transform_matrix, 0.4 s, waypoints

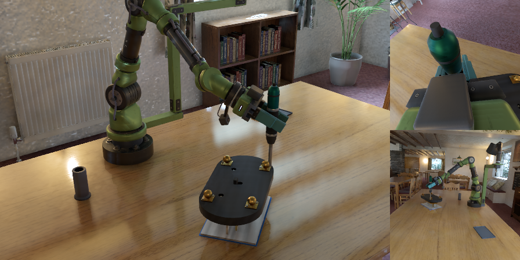R 505 194 237, 73 52 -45, 58 -82 0, 35. Camera 1268 -612 718, -74 52 -42, 58 81 -2
matrix: 0.368 0.579 0.728 0.505 0.262 -0.816 0.516 0.194 0.892 0.001 -0.451 0.237; gripper: 0.035

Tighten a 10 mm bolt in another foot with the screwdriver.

matrix: 0.368 0.579 0.728 0.505 0.262 -0.816 0.516 0.193 0.892 0.000 -0.452 0.234; gripper: 0.000
